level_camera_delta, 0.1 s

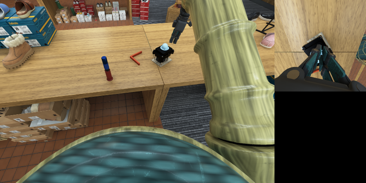R 273 468 819, -15 99 2, -17 0 -99, 6. Base. Camera 656, 0 81 59, 100 0 0

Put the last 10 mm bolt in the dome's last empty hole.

R501519500501500503499 B500500500
